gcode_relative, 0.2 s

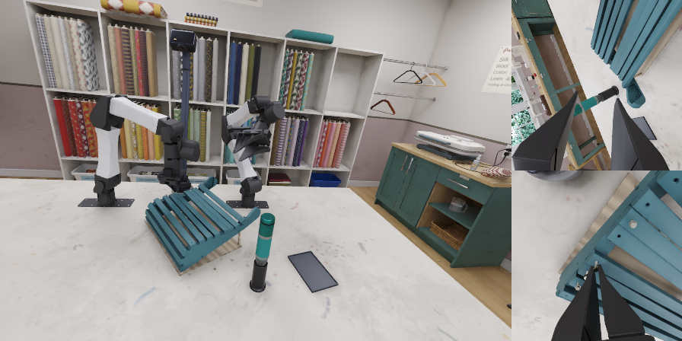R 144 -5 114, 8 -2 -100, 19 98 -1, 6. L 193 223 288, 68 -40 -62, -38 53 -76, 44. Camera 990 135 556, -91 18 -37, 15 98 11

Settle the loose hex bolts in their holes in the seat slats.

T1 G91 G1 X0.3 Y-0.2 Z0.4 A0.3 B0.3 C2.2 S0.0
